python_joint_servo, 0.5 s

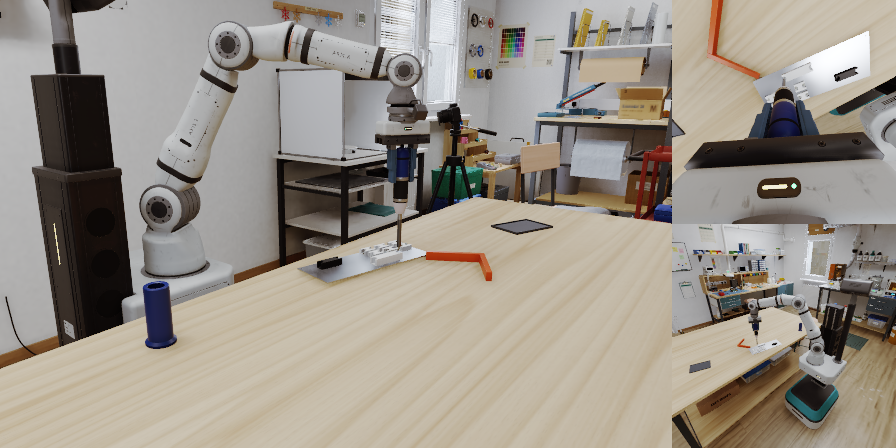R joints 59 21 83 0 76 60, 345 -470 958, 0 0 -100, -87 49 0, 33. Torso joints 306. Base. Camera -617 -1092 1147, 74 62 -25, 64 -76 0
arm.servo_j([1.027, 0.372, 1.446, 0.000, 1.326, 1.052])
arm.gripper.move(0.033)
torso.move(0.306)
base.move(0.000, 0.000, 0.000)

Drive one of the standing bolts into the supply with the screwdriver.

arm.servo_j([1.027, 0.375, 1.455, 0.000, 1.314, 1.053])
arm.gripper.move(0.000)
